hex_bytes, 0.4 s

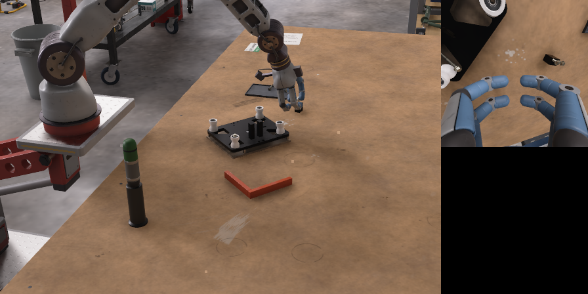R 199 853 1891, 31 94 16, 26 -25 93, 17, tips 18 -16 131, 18 16 130, -18 17 130, -18 -16 131. Base. Camera 928, -2 46 89, 100 4 0

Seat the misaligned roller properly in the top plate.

8097FD844800800800DD3800800800800800800800800800800800800800800800
